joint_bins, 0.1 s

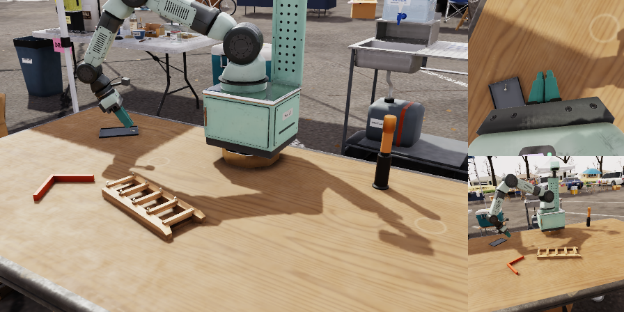R joints 68 59 0 90 -9 60 -9, 130 -434 82, -30 40 -87, 80 60 0, 6. Camera 1232 675 616, -78 -47 -40, -52 86 0

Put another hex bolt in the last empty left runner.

119 118 131 144 123 113 127 1
